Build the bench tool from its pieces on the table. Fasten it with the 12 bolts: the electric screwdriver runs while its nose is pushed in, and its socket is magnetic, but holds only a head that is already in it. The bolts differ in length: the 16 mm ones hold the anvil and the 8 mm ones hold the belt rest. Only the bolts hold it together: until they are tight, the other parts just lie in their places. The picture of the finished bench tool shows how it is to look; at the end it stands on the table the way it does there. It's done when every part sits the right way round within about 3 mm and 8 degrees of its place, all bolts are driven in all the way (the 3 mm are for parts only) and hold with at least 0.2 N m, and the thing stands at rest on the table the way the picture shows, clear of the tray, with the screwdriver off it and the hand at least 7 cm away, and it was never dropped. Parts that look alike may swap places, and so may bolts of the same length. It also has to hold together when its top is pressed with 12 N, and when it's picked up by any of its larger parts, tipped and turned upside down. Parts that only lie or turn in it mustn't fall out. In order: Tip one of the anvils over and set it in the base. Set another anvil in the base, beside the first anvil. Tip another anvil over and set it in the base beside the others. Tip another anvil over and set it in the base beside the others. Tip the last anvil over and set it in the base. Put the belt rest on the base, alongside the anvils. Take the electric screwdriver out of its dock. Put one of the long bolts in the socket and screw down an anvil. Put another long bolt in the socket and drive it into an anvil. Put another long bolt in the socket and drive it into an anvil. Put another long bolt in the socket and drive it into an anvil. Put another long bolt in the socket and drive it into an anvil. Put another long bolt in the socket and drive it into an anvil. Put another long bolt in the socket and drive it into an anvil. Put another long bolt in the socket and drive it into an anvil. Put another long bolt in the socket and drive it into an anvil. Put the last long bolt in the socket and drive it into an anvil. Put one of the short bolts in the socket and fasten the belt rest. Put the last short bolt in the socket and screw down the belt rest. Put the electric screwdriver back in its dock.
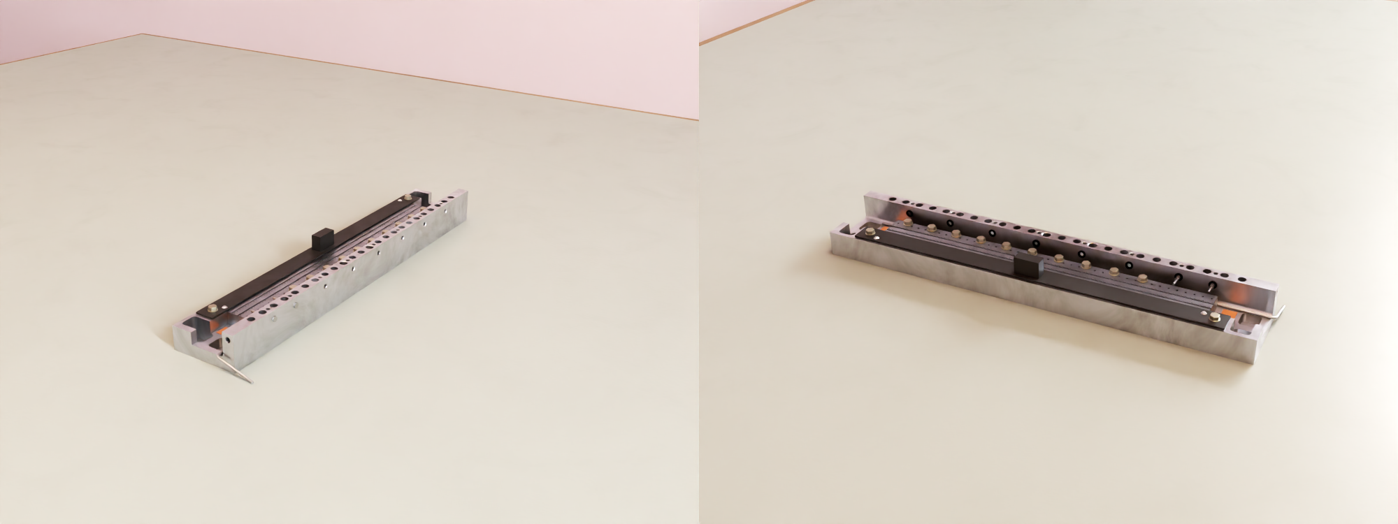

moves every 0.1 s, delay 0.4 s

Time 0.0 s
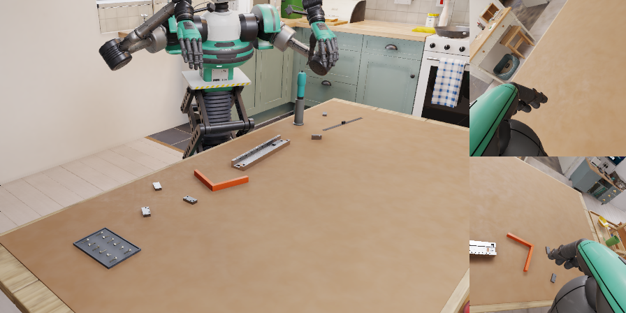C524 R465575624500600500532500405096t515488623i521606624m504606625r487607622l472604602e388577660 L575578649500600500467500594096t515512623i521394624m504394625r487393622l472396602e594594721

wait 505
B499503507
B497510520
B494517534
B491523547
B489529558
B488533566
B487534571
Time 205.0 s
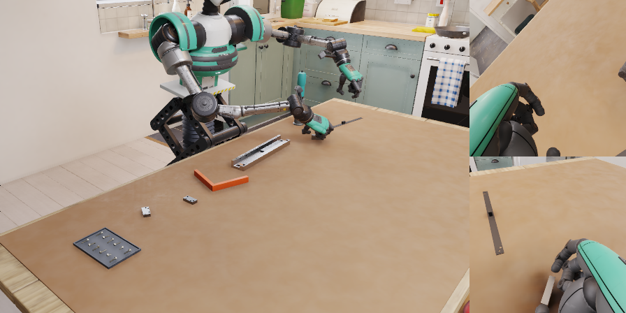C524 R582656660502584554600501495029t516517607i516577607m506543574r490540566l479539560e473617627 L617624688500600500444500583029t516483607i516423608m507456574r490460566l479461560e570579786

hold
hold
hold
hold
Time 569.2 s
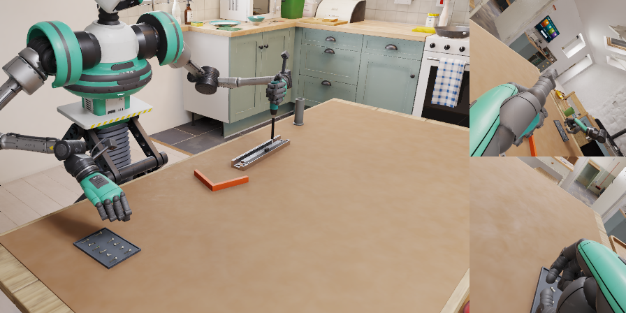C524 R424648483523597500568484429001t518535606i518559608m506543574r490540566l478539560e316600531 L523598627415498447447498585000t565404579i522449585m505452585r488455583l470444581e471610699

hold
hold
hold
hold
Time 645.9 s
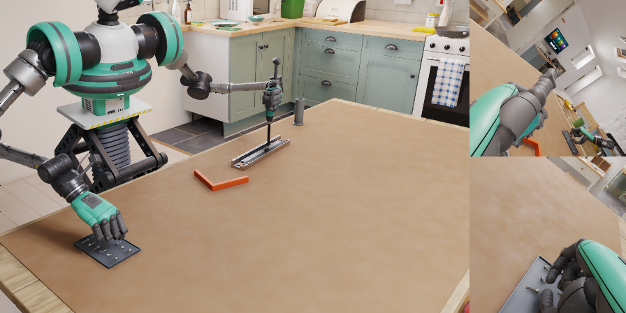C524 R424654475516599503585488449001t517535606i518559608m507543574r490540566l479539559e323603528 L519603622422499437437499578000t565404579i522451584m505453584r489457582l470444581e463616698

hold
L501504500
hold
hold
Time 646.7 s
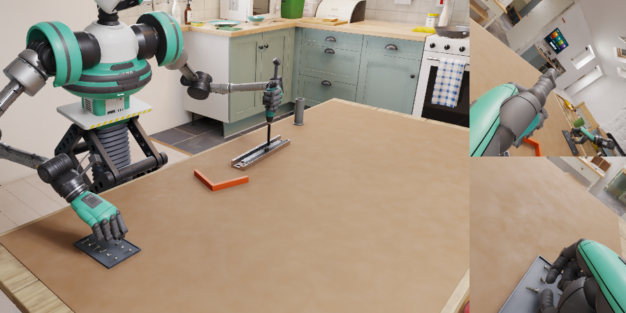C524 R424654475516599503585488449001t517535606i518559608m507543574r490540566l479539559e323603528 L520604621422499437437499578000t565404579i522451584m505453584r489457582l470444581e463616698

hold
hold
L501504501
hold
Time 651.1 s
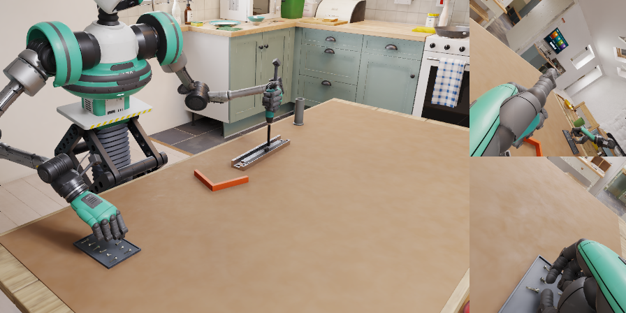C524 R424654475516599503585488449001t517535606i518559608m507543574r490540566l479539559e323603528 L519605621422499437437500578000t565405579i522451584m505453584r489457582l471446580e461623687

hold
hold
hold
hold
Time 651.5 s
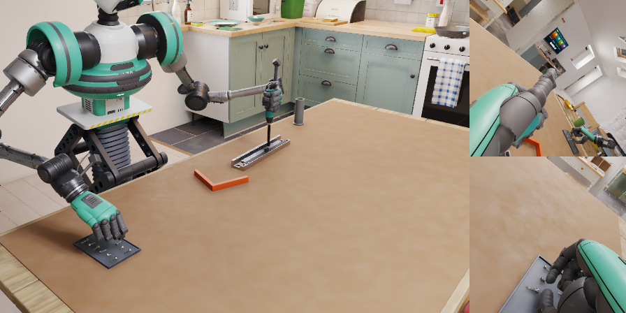C524 R424654475516599503585488449001t517535606i518559608m507543574r490540566l479539559e323603528 L519605621422499437437500578000t565405579i522451584m505453584r489457582l471446580e461623687

hold
hold
hold
hold
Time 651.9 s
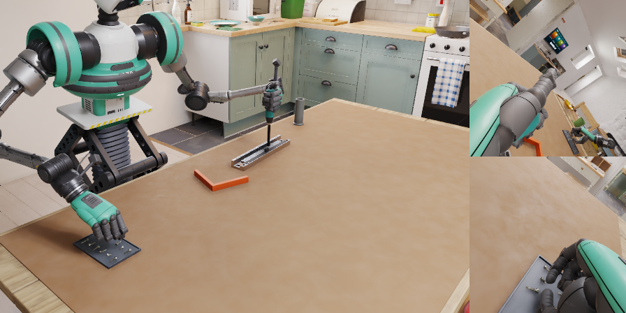C524 R424654475516599503585488449001t517535606i518559608m507543574r490540566l479539559e323603528 L519605621422499437437500578000t565405579i522451584m505453584r489457582l471446580e461623687

hold
hold
hold
hold
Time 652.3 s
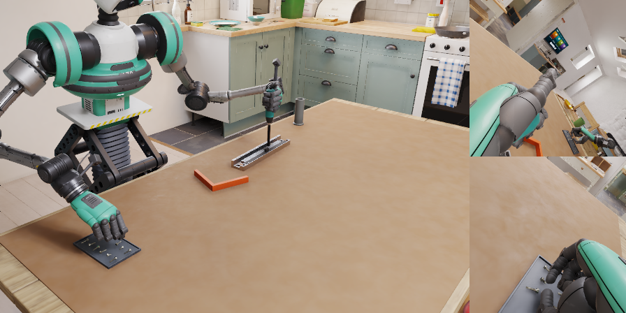C524 R424654475516599503585488449001t517535606i518559608m507543574r490540566l479539559e323603528 L519605621422499437437500578000t565405579i522451584m505453584r489457582l471446580e461623687

hold
hold
hold
hold
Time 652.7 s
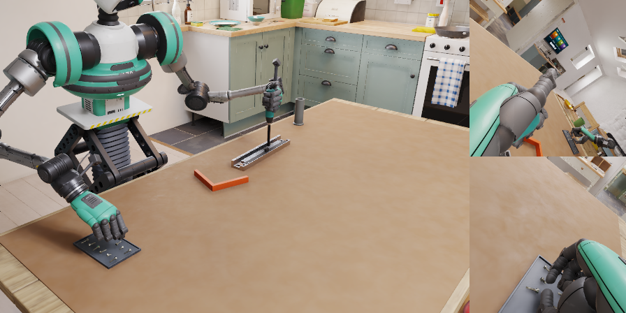C524 R424654475516599503585488449001t517535606i518559608m507543574r490540566l479539559e323603528 L519605621422499437437500578000t565405579i522451584m505453584r489457582l471446580e461623687

hold
hold
hold
hold
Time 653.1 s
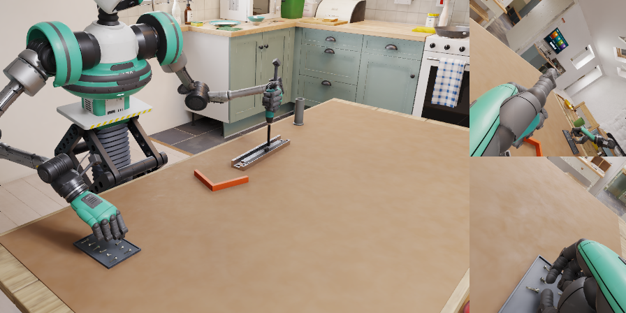C524 R424654475516599503585488449001t517535606i518559608m507543574r490540566l479539559e323603528 L519605621422499437437500578000t565405579i522451584m505453584r489457582l471446580e461623687

hold
hold
hold
hold
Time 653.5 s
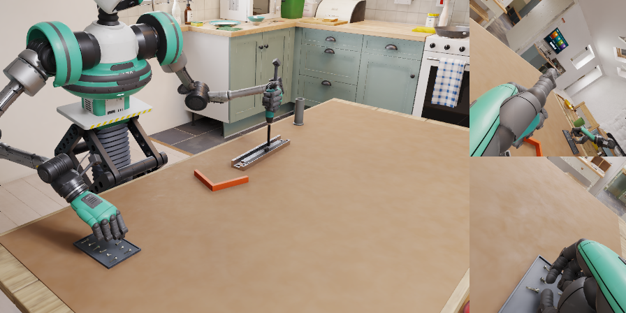C524 R424654475516599503585488449001t517535606i518559608m507543574r490540566l479539559e323603528 L519605621422499437437500578000t565405579i522451584m505453584r489457582l471446580e461623687

hold
hold
hold
hold
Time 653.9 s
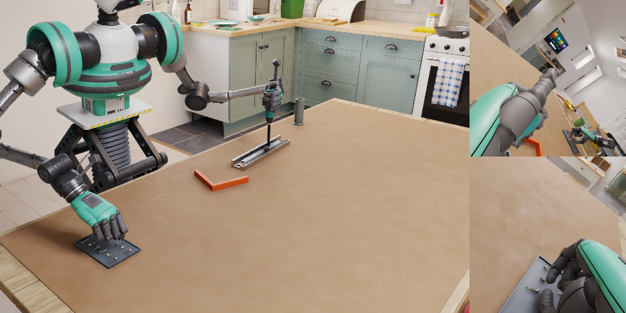C524 R424654475516599503585488449001t517535606i518559608m507543574r490540566l479539559e323603528 L519605621422499437437500578000t565405579i522451584m505453584r489457582l471446580e461623687

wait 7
R501501501501499502500
R502502502502497504500
R503502502503496505500
R502502502503496506500
R502503501503496507500
R504503502503496507500
R504503502503496507500
R504503502503496507500
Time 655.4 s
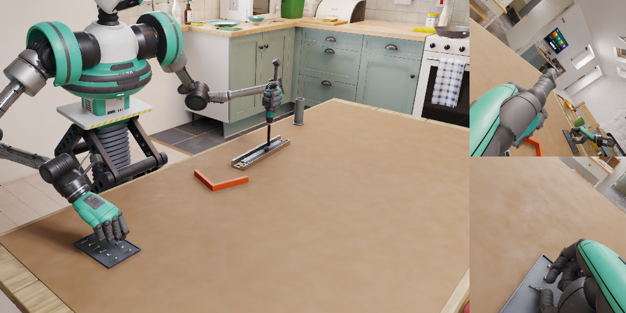C524 R424655476510599507588494452001t517535606i518559608m507543574r490540566l479539559e326603526 L519605621422499437437500578000t565405579i522451584m505453584r489457582l471446580e462623687

R503503502503496506500
R503502502503497505500
R503503501502498503500
R502503500
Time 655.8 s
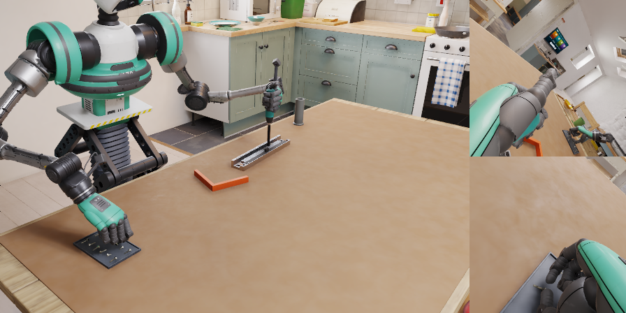C524 R425656477499599512590506458001t517535606i518559608m507543574r490540566l479539559e332603523 L519605621422499437437500578000t565405579i522451584m505453584r489457582l471446580e462623687

R501504500
R501504501
R501504501
R500504500
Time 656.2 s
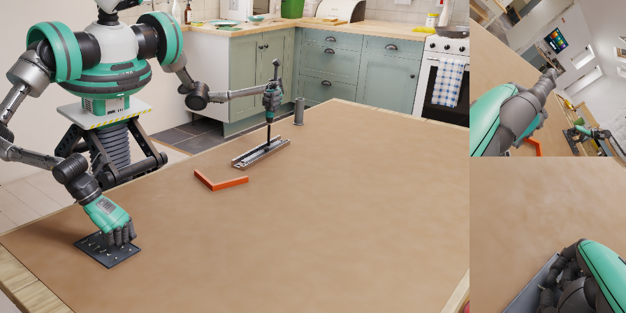C524 R426657477493599515592513462001t517535606i518559608m507543574r490540566l479539559e335604522 L520605621422499437437499578000t565405579i522451584m505453584r489457582l471446580e462623687

R500503500
R501503500
R501503501
R500499500 L501500500500500500500
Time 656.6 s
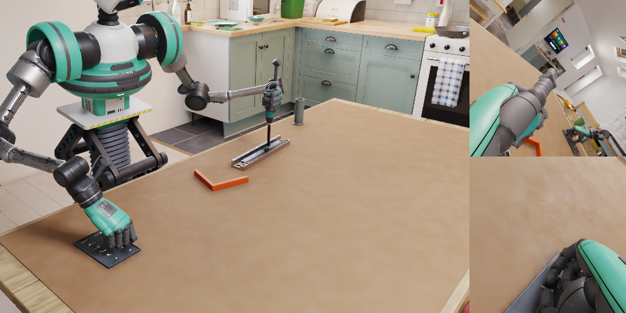C524 R426659478493599515592513462001t517535606i518559608m507543574r490540566l479539559e336605522 L519605621422499437437499578000t565405579i522451584m505453584r489457582l471446580e462623687

R500499500i500501501
hold
hold
hold
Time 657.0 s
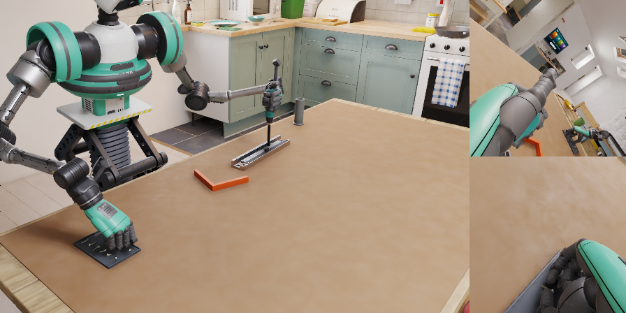C524 R426660478493599515592512462000t517535606i518558607m507543574r490540566l479539559e336605522 L519605621422499437437500578000t565405579i522451584m505453584r489457582l471446580e462623687

hold
hold
hold
hold
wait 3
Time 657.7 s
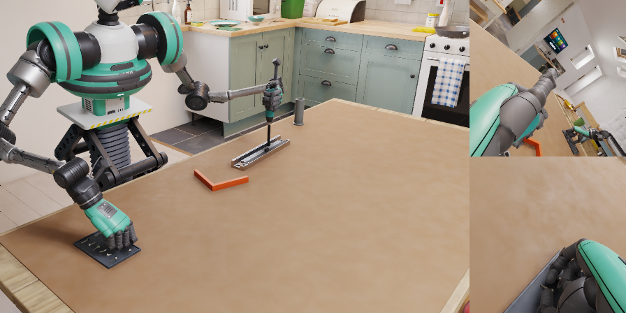C524 R426660477493599515592513462001t517535606i519558608m507543574r490540566l479539559e336605522 L520604621422499437437500578000t565405579i522451584m505453584r489457582l471446580e462623687

R501501501
hold
R500501500t500504500i500496500
R500501500i500495500
Ri500495500
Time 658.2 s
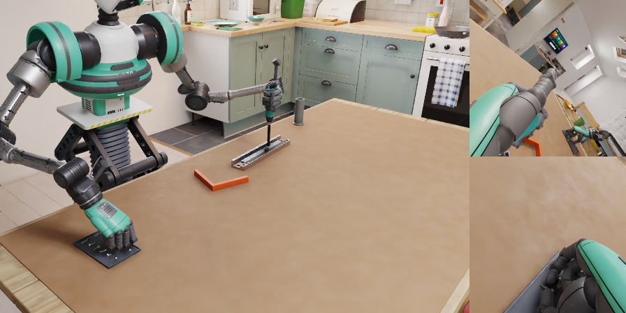C524 R426660478493599515592512462000t517535606i519558608m507543574r490540566l479539559e336605522 L519604621422499437437500578000t565405579i522451584m505453584r489457582l471446580e462623687

Rt501503500i501496500
R500501500
Rt500499500i500499500
Rt501504497i501495497m500500499r500500499
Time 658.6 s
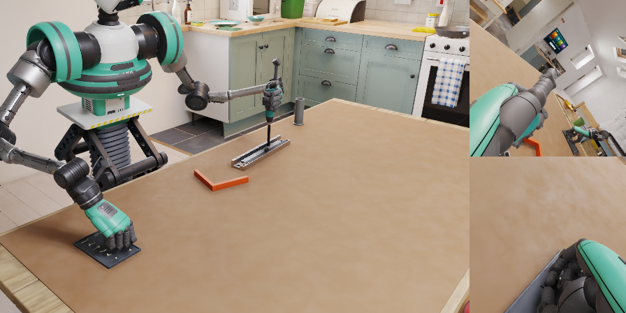C524 R426660477493599515592512462000t517539606i519553608m507543574r490540566l479539559e336605522 L520604621422499437437500578000t565405579i522451584m505453584r489457582l471446580e462623687

Rt502511493i502490493m500500497r500500497l500500498
Rt502516489i503485489l501500497
Rm500500497r500500497
Rt502516490m500500497r500500497l501501497
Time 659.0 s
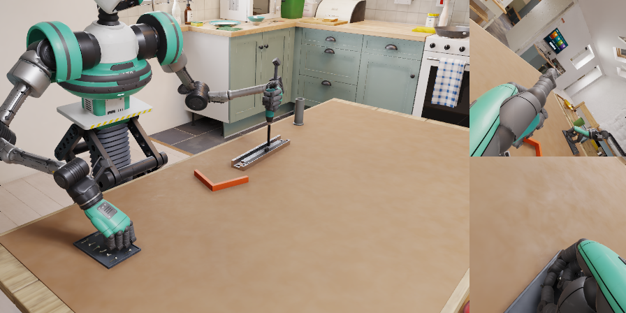C524 R426660477493599515592512462000t517539606i519552608m507543574r490540566l479539559e336605522 L520604621422499437437500578000t565405579i522451584m505453584r489457582l471446580e462623687

Rm500500497r500500497
Rm500500497r500500497l500500498
Rm500500497r500501497l500500498
Rm500500497l500500498
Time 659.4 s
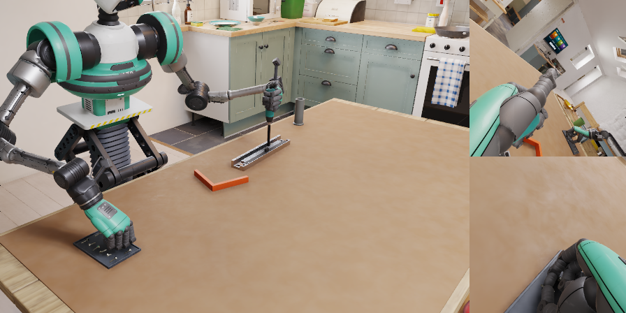C524 R426660477493599515592512462000t518540606i519552608m507543569r490540562l479539556e336605522 L520604621422499437437500578000t565405579i522451584m505453584r489457582l471446580e462623687

Rm500500497r500501498l500501498
Rm500501498
Rm500501498r499501499l500501499
Rr499501499l500501499
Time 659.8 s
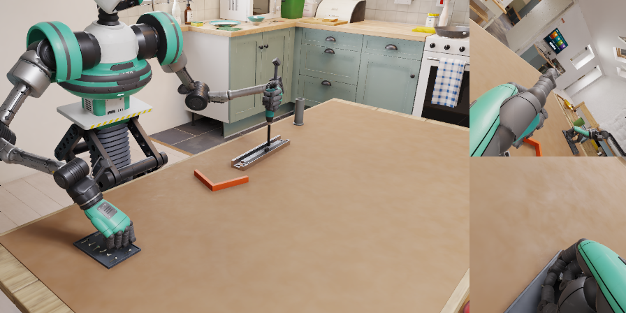C524 R426660477493599515592512462000t518540606i519552608m507544565r490541558l479540553e336605522 L520604621422499437437500578000t565405579i522451584m505453584r489457582l471446580e462623687

Re502504502
Rr500501499
hold
hold
hold
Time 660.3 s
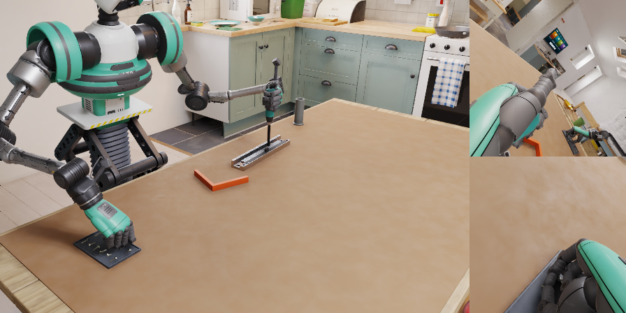C524 R426660477493599515592512462000t518540606i519552608m507545563r490542556l478542551e336605522 L519604621422499437437500578000t565405579i522451584m505453584r489457582l471446580e462623687

Rr500501500
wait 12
Ri503484488
hold
hold
hold
hold
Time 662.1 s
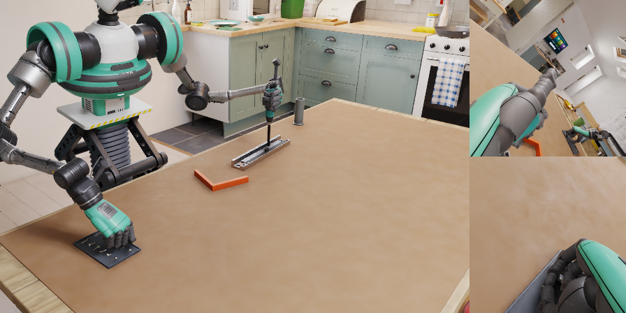C524 R426660477493599515592512462000t518540606i519552608m507545563r490543556l478542551e336606523 L519604621422499437437500578000t565405579i522451584m505453584r489457582l471446580e462624686

hold
hold
hold
hold
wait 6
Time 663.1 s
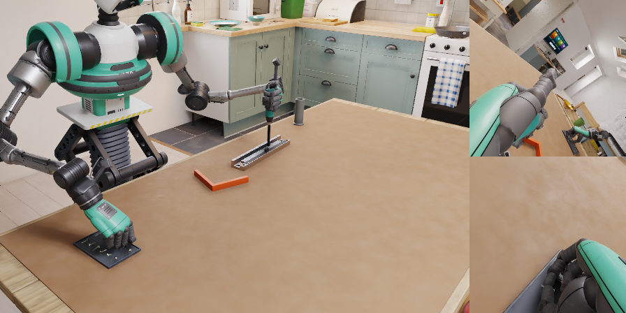C524 R426660477493599515592512462000t518540606i520552608m507545563r490543556l478542551e336606523 L519604621422499437437500578000t565405579i522451584m505453584r489457582l471446580e462623686

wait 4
L501499500
R501498501 L502483499
R501495502 L502468499
R500491501i503484488 L501468500
R499488500 L498480500
R500488500t503516491 L498491500
R500491500
R500495500
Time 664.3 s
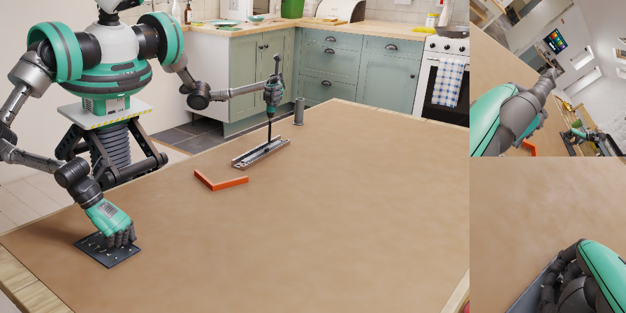C524 R426659478493599515591513462000t518540606i520552608m507545563r490543556l478542551e336605522 L520596621422499437437499578000t565405579i522451584m505453584r489457582l471446580e464622687

hold
hold
hold
Ri504484487
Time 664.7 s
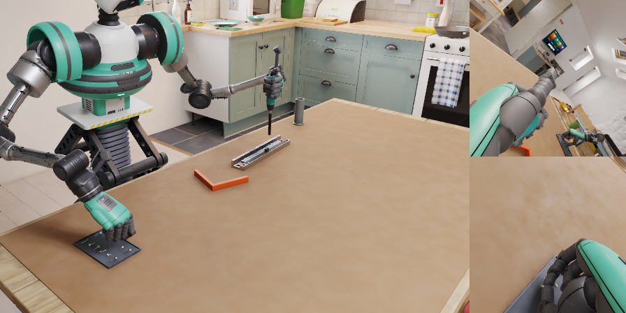C524 R426654478493599515591513462000t518540606i519552608m507545563r490543556l478542551e335604522 L520592621422499437437499578000t565405579i522451584m505453584r489457582l471446580e464622687

hold
hold
hold
L500499500501500499500
hold
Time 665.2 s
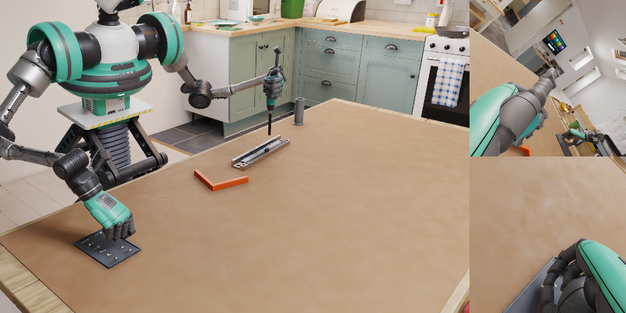C524 R426654478493599515591513462000t517540606i519552608m507545563r490543556l478542551e335604522 L520593621422498437437499578000t565405579i522451584m505453584r489457582l471446580e464622687

hold
hold
hold
hold
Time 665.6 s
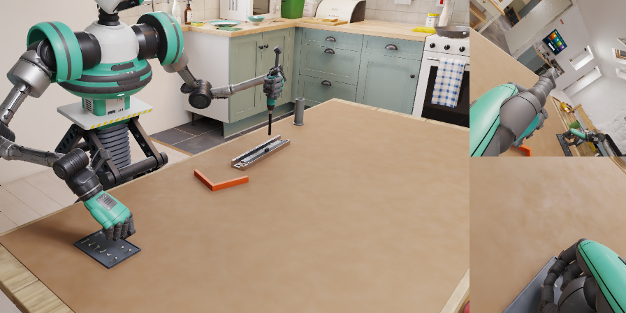C524 R426654478493599515591513462000t517540606i519552608m507545563r490543556l478542551e335604522 L520593621422499437437499578000t565405579i522451584m505453584r489457582l471446580e465622687

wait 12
R500492500 L505497495
R501481501 L512494487
R508478505497498500500t503515491 L521488479r500500497
R517482511493496500500 L527484473
R522488515490495499500 L531482470
R522493517489494498500 L532482469
R521496516489494498500 L531481468500499500500
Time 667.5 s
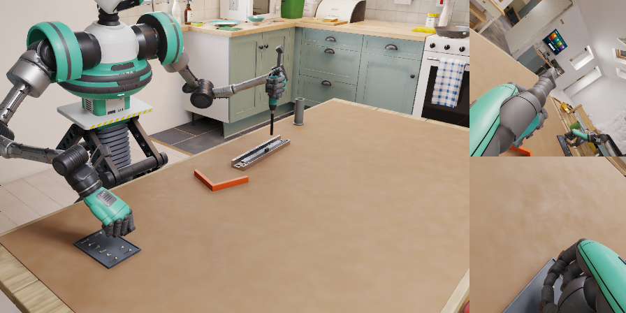C524 R427649478493599515592512462000t517540606i519552608m507544563r490543556l478542551e335603520 L524591617422499438438499578000t565405579i522451584m505453584r489457582l471446580e471620684

R521497516490494499500 L530481467
R522497517490494499500 L526482464
R521497517489495498500 L521483461
R520497517489495498500 L513484458500499499500
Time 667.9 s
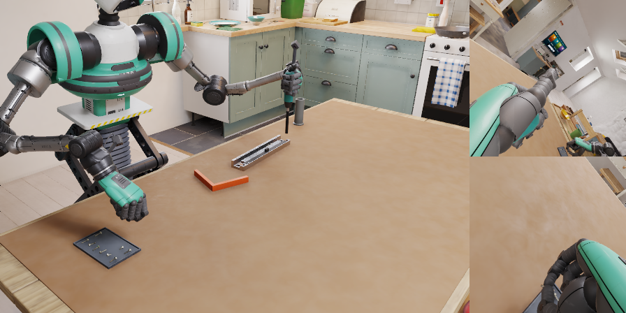C524 R436645484494600499595506468000t518540606i519552608m507545563r490543556l478542551e338604521 L537584604421499438438499579000t565405579i522451584m505453584r489457582l471446580e485612674

R520497517489494499500 L507483455
R520498517490494499500 L501485453
R520498517490494498500i504484486 L497487452
R521497517489494498500 L491489453
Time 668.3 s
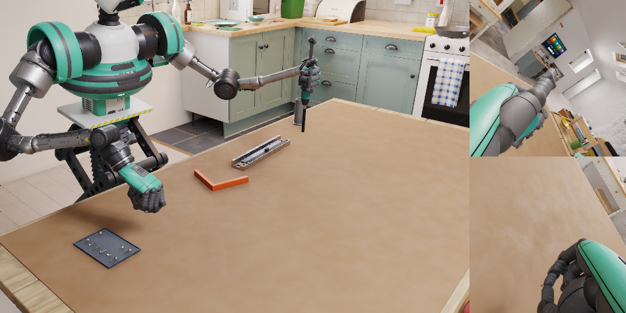C524 R446644491496598483597499475000t518540606i519552608m507545563r490543556l478542551e342607522 L548577589422498438438499578000t565405579i522451584m505453584r489457582l471446580e495602661

R523496517489495498500 L484490454
R523496517489495499500 L476493458500499500500
R522497516489494499500 L468496462
R522497516489494498500 L462500467
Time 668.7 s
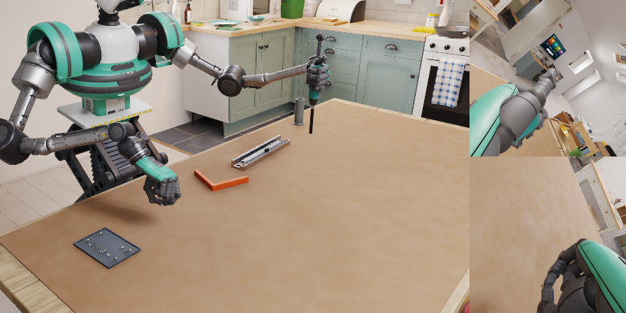C524 R456642498501594466599494486000t518540606i519552608m507545563r490543556l478542551e348611523 L548571566422498438438500578000t565405579i522451584m505453584r489457582l471446580e497597649

R522497516490494498500 L459501471
R522497517490494498500 L457502475e485520501
R522497517489494498500 L455502478
R522497517489495499500 L456503479
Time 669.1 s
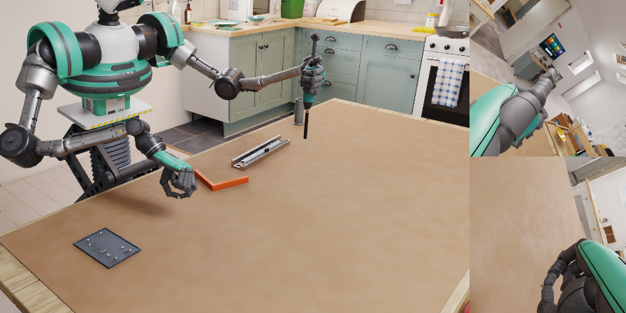C524 R466641504506587451599490496000t518540606i519552608m507545563r490543556l478542551e356615525 L535569549422498438438500578000t565405579i522451584m505453584r489457582l471446580e492602643

R522498517489495499500 L458502478
R522498516489494498500 L469507483
R522500516489494498500 L484512491
R523500516490494499500 L496510497
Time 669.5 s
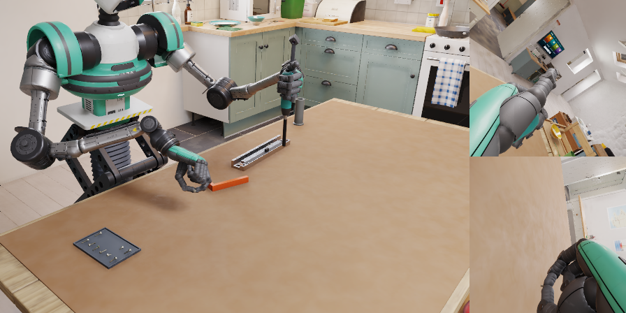C524 R476639511512578439599489505000t518540606i519552608m507545563r490543556l478542551e364617528 L517571539422498437437500578000t565405579i522451584m505453584r489457582l471446580e486611642

R523499516490494499500 L500504500
R523498516489494498500
R522497517489494498500 L499499500
R522496516489494498500
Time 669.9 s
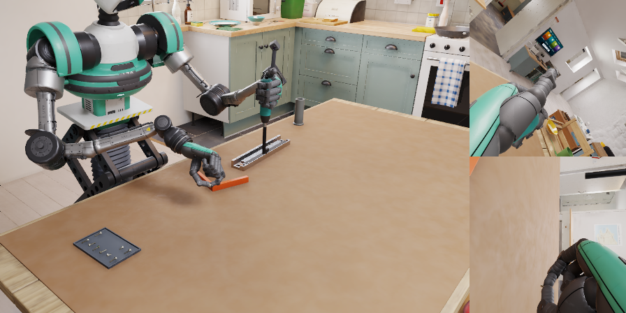C524 R487639518519567428598489516000t518540606i519552608m507545563r490543556l478542551e371619532 L508575533422498437437500578000t565405579i522451584m505453584r489457582l471446580e482615642

R522497515490494499500e518497505
R522498515490495499500
R522499516489494498500
R521499515489494498500
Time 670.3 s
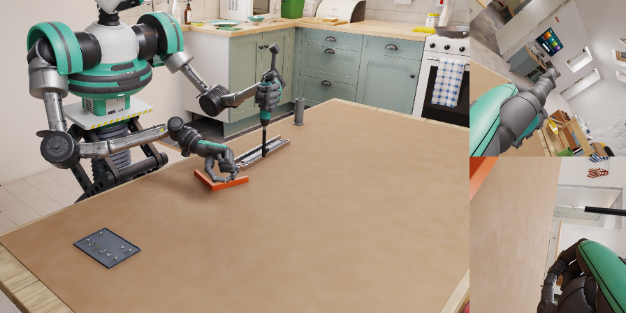C524 R496637524526556421596489525000t518540606i519552608m507545563r490543556l478542551e379620535 L508575533422498437437500578000t565405579i522451584m505453584r489457582l471446580e482615642

R520497514490494498500
R520497514490494499500
R520497515489494499500 Lr500500497
R521497515489494498500
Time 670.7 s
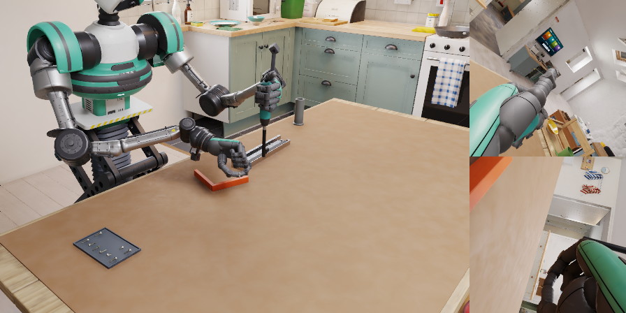C524 R506637530534542416594493534000t518540606i519552608m507545563r490543556l478542551e387619539 L508575533422498437437500578000t565405579i522451584m505453584r489457582l471446580e481614642

R520497516490494498500
R515493512493496499500
R508488507496498500500
R503490503498499500500e505494496
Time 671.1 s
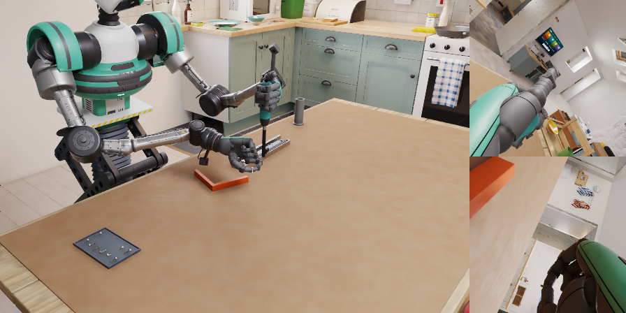C524 R516635537543526413590498544000t518540606i519552608m507545563r490543556l478542551e394617542 L508575533422498437437500578000t565405579i522451584m505453584r489458582l471446580e481614642

R501495501
R500498500
hold
hold
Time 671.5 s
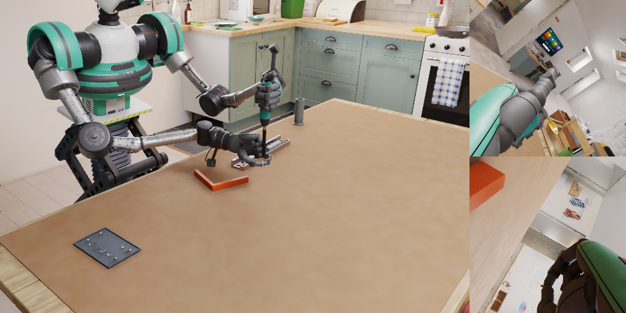C524 R521631541547519413588501547000t518540606i519552608m507545563r490543556l478542551e398615543 L508575534422498437437500578000t565405579i522451584m505453584r489458582l471446580e481614642

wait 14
Rt502514492
hold
hold
hold
hold
hold
hold
Ri504483485
hold
hold
hold
hold
